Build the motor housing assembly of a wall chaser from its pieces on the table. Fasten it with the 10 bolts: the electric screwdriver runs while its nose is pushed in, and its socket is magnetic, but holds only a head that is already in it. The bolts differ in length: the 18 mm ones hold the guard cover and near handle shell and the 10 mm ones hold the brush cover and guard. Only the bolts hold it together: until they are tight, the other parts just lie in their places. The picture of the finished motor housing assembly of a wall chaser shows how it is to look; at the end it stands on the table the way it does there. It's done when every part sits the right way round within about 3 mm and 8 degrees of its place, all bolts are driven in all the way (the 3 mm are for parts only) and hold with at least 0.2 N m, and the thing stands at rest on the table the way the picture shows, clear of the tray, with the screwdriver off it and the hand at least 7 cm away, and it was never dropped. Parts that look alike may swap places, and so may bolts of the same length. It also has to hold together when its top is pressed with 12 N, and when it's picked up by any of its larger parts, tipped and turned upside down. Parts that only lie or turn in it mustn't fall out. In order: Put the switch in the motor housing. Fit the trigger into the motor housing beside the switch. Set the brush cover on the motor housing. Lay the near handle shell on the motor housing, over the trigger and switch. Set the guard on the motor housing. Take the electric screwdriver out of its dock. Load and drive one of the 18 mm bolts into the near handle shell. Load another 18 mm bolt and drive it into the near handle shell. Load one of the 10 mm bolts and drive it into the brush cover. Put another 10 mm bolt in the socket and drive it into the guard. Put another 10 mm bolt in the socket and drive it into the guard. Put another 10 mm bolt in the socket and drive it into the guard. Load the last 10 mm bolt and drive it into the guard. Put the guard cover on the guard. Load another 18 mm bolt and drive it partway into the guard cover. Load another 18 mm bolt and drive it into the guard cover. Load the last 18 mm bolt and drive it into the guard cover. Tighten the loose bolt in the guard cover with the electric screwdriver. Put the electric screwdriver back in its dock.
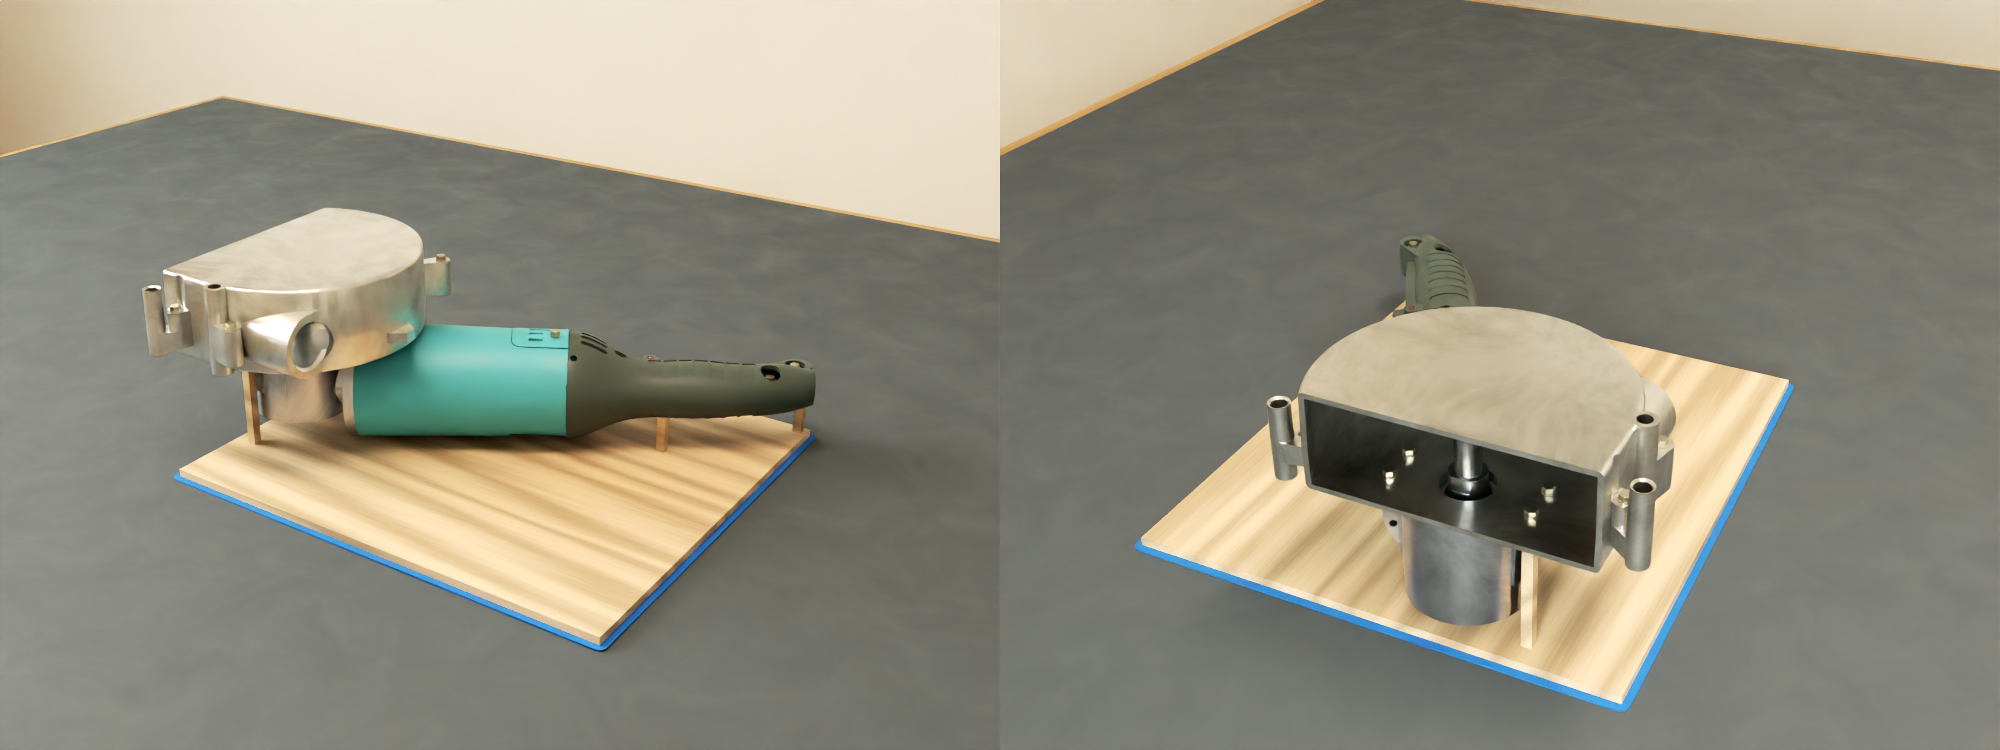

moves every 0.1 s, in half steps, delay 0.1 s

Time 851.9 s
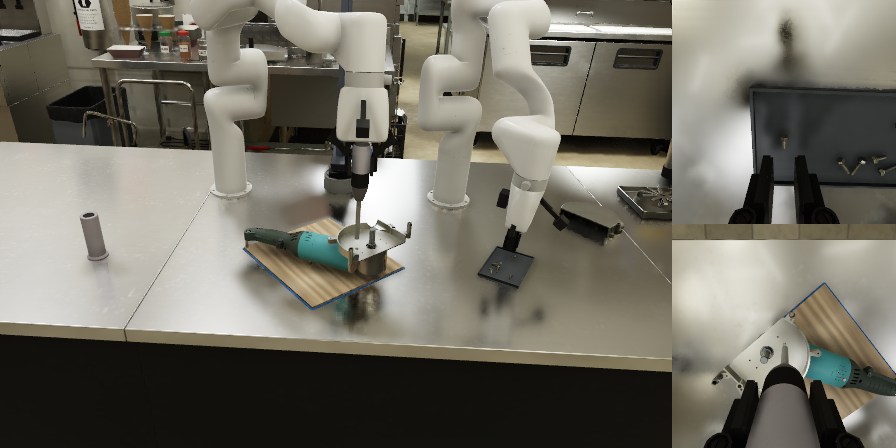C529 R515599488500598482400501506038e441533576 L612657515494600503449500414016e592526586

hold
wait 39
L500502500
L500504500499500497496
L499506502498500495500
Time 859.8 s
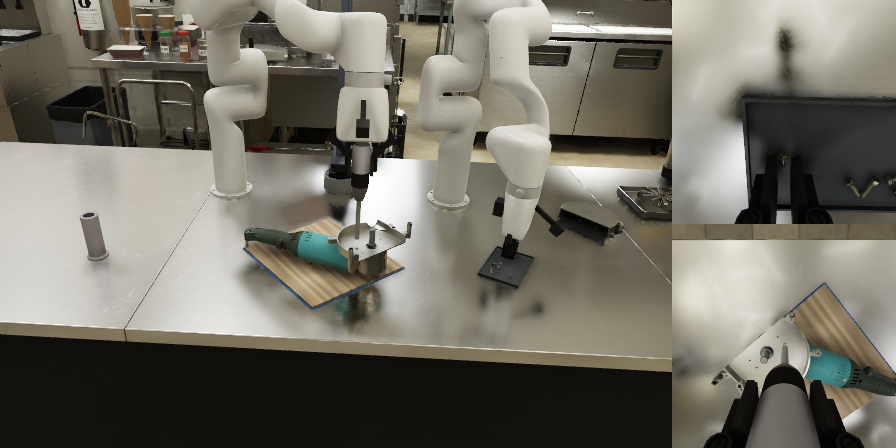C529 R515599488500598482400501506038e441533576 L611663515500600500449500414003e593527582

hold
hold
hold
hold
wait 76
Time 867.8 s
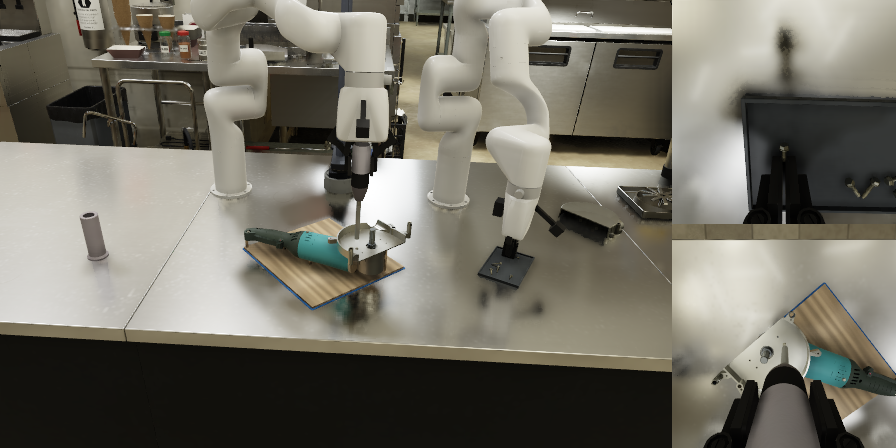C529 R515599488500598482400501506038e441533576 L611663515500600500449500414002e593527582

R503490504 L500496500
R506480505 L500490500
R518464513500498500500 L500482500500502500500
R526458521 L497476501501506503500
R541460535500496500500 L494472499501512507500
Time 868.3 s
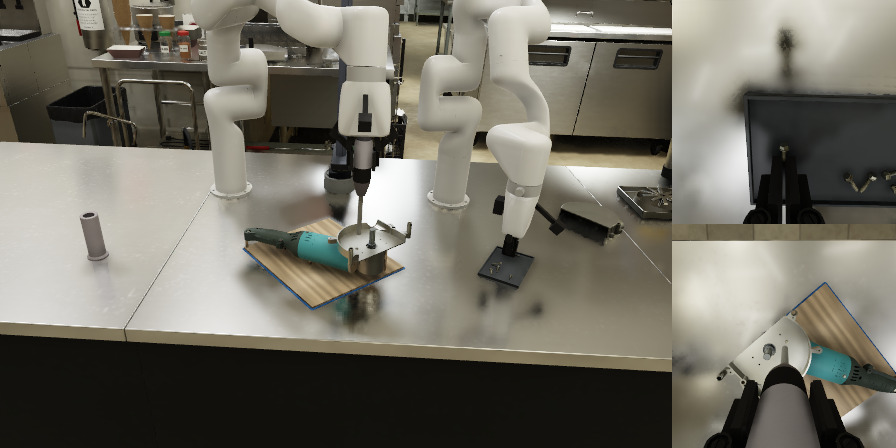C529 R517594489500598482400501505038e442533577 L611661515500600500448500415002e592526586

R551466542500496500500 L488474501504518511500
R565478555500494500500 L487478500505526513500
R567494560 L487486505504530515500
R569510561500496500500 L487490505503532517500
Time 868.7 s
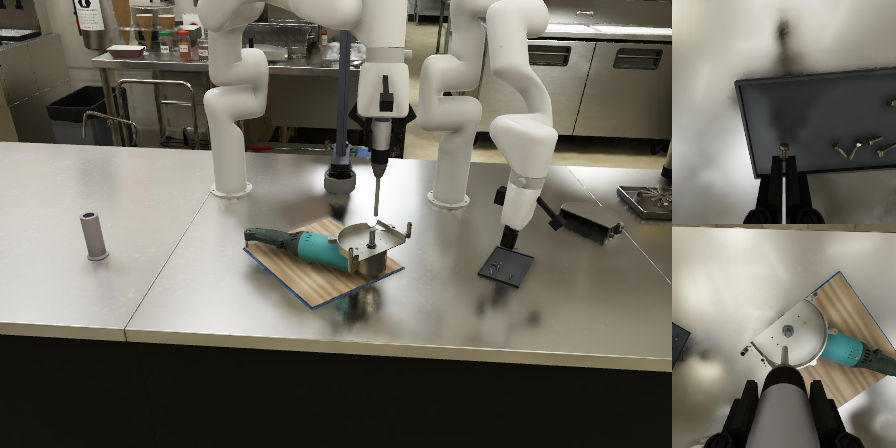C529 R529589499501598482400501502038e446534577 L609656515492600503435497424002e592526589

R571518560500494500500 L485494504503532517500
R577520562500492500500 L483494503502532519500
R574520563500494500500 L485494504500532518500
R571522560500494500500 L485494504499532517500
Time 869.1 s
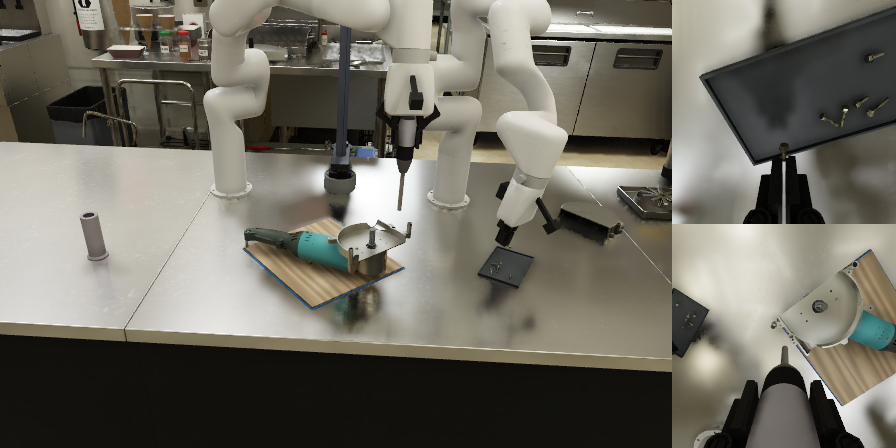C529 R544593512501598482400501498038e452536576 L606654516480598508420489441002e593526588

R570524557498494499500 L485496504500530520500
R563522554 L485498504500530520500
R554520545500496500500 L485496504497530521500
R539514529 L485496504495530520500
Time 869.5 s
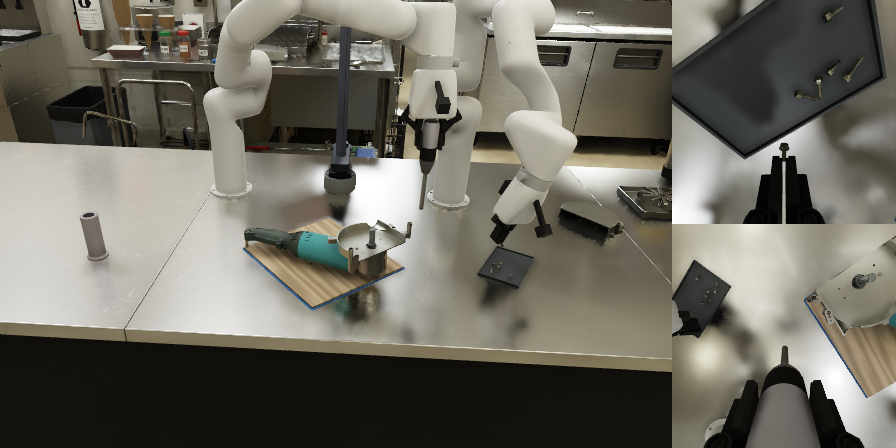C529 R558598524501598481400500494038e459540576 L602653517470595512411477461002e593526585

R526512521500498500500 L488496503495530520500
R513504510 L485498504495530520500
L485496504494528522500
L484498506494528522500
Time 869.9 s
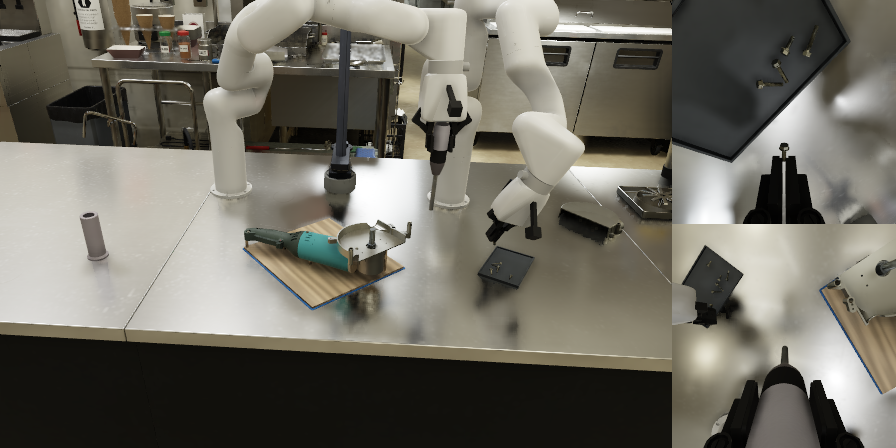C529 R563600527502598481400500493038e462542576 L599653518460590517409462482002e594527581

L486496502492528523500
L486498502492528523500
L488496503490526522500
L485496504489526524500
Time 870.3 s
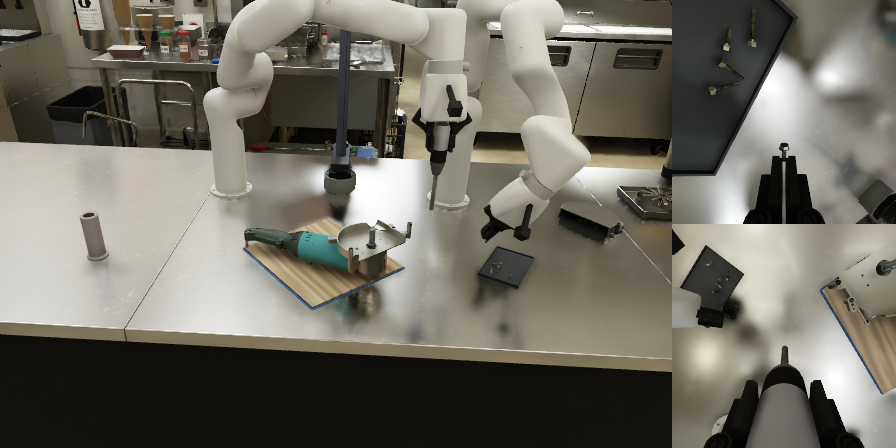C529 R563600527502598481400501493038e462542576 L596652519449584521415448503002e595528576

L485496504489526524500
L485498504489526524500
L485496504487524523500
L484498506486524525500
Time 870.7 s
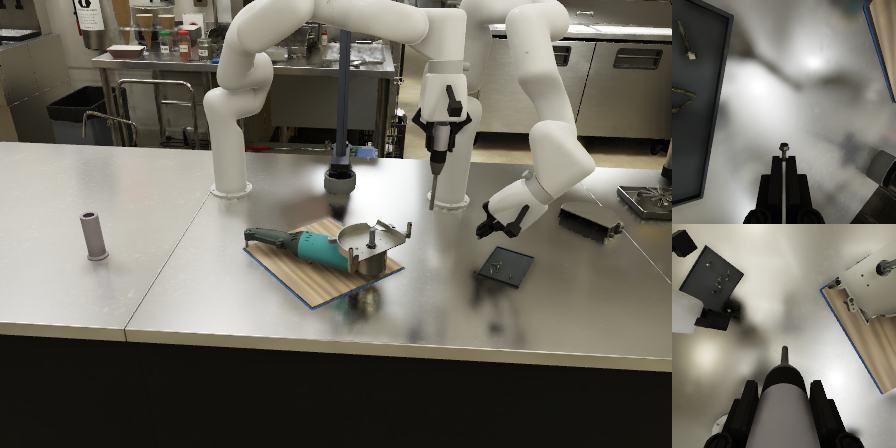C529 R563600527502598481400501493038e462542576 L593651519440576525427436523002e596529572

L485498504486524525500
L485498504486524525500
L485496504484522526500
L488496503484520526500
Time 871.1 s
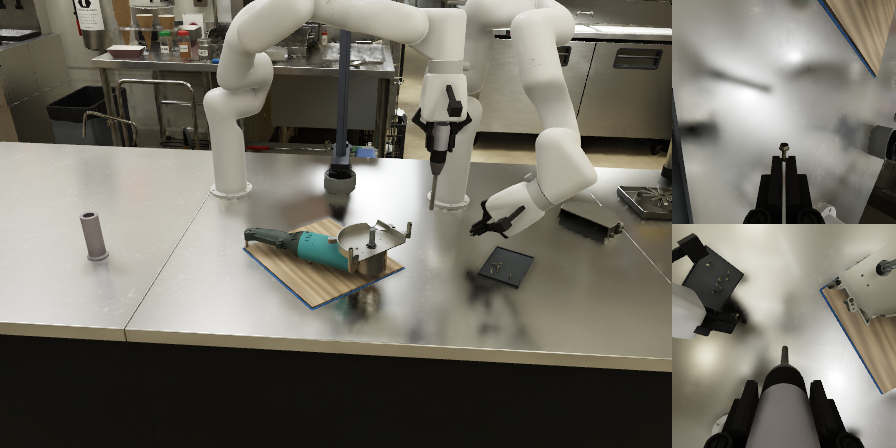C529 R563600527502598481400501493038e462542576 L590651520432568528445428541002e598531567

L484498506486520526500
L485496504484520526500
L485498504481520526500
L486498502481518526500
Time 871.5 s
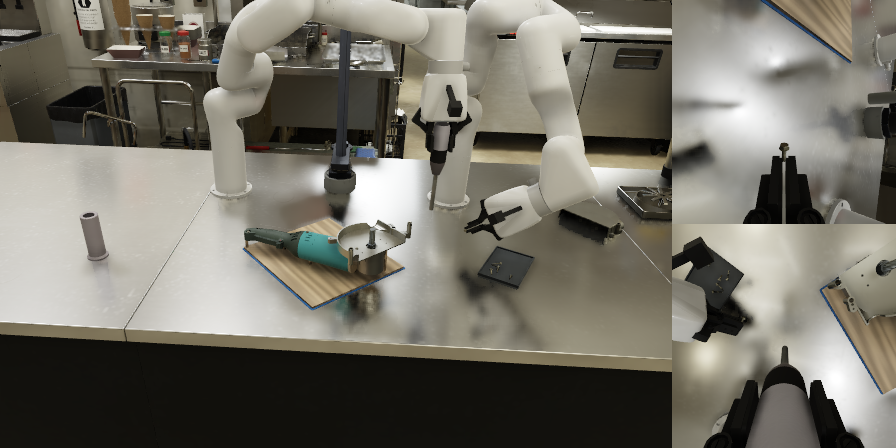C529 R563600527502598481400501493038e462542576 L587650521425558531466426557002e600533563

L486498502483516527500
L487498505481516526500
L485498504481516526500
L486498502480514528500
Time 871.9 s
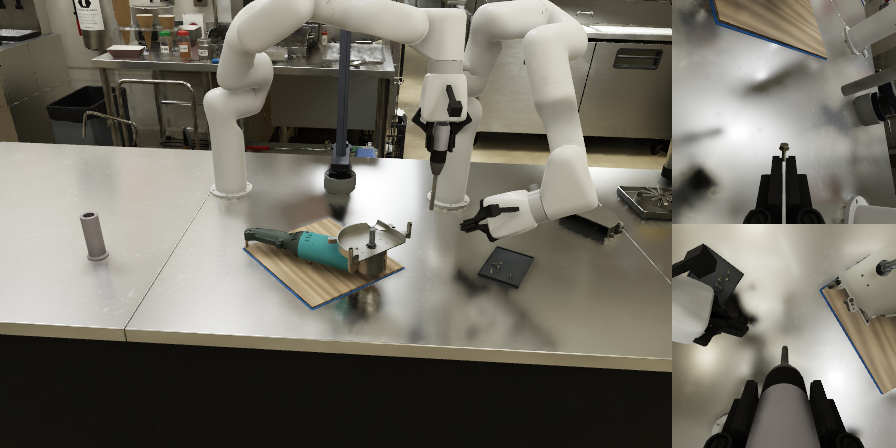C529 R563600527502598481400501493038e462542576 L584650522419548534488430571002e603536558

L485498504480514528500
L484500506478514527500
L485498504478512527500
L487500505478510527500
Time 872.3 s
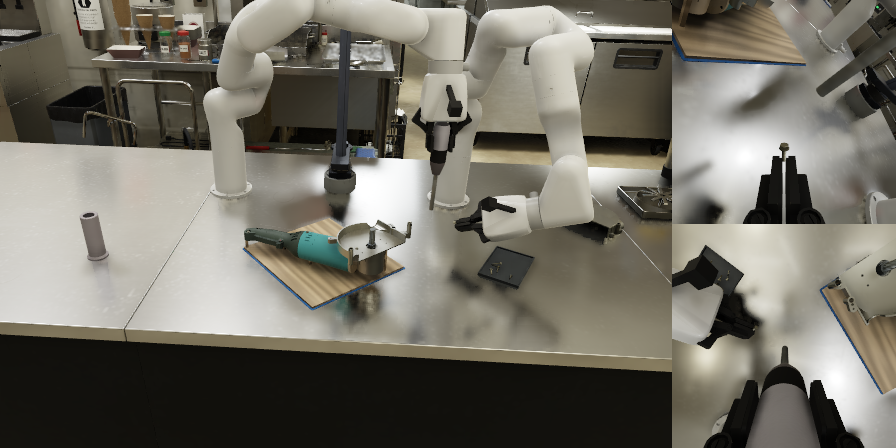C529 R563600527502598481400501493038e462542576 L580649523414537536509441580002e606540553

L486498502478510527500
L483500503479508526500
L480500506480506524500
L473500511484506519500
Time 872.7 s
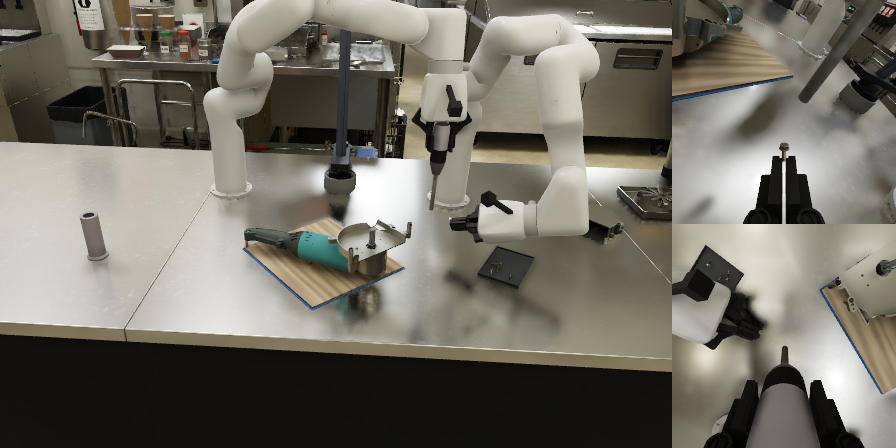C529 R563600527502598481400501493038e462542576 L577649524411525537524457587002e609543550

L465500514490504513500
L462500515495502506500
L462500515
L468498512
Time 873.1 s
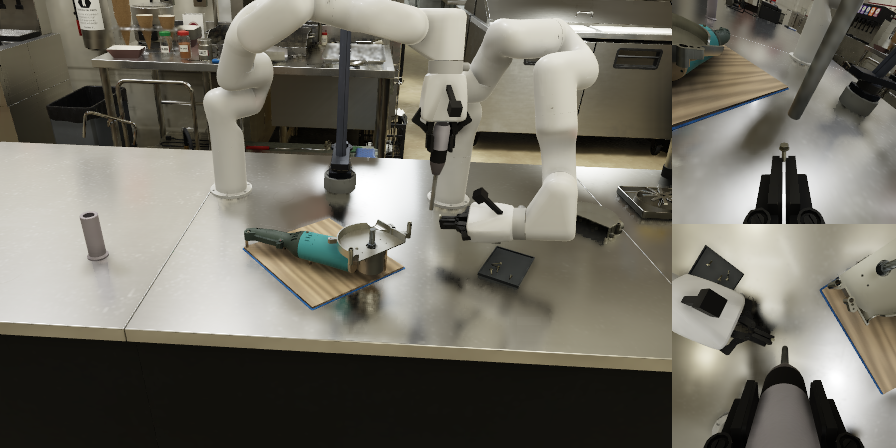C529 R563600527502598481400500493038e462542576 L570649526410520538530466589002e608543550

L478500510
L491500505
L497500501
hold
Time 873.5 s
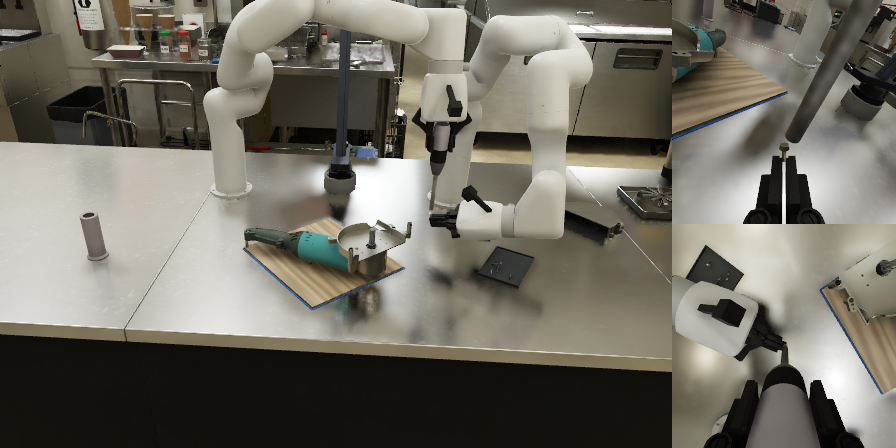C529 R563600527502598481400500493038e462542576 L566649528410520538530465589002e606542550

hold
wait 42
L500498500
L499490497
L498484495
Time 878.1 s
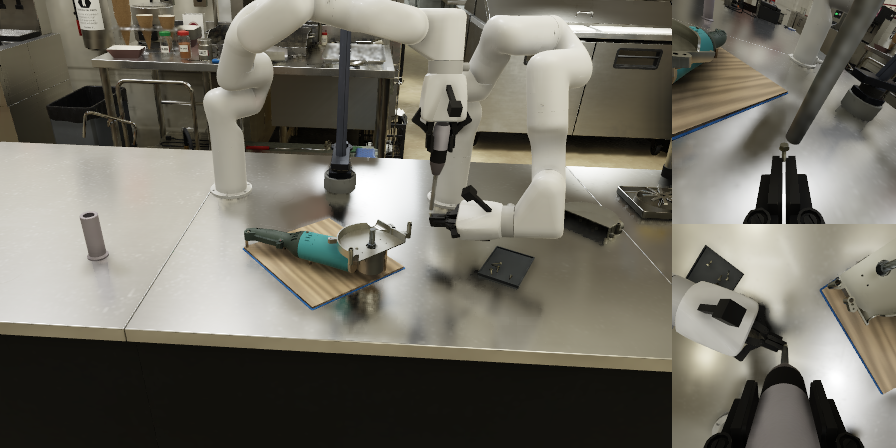C529 R563600527502598481400500493038e462542576 L566648528410520538529465589002e606542551

L497482496
L498486499499500502500
L500486500
L500490500
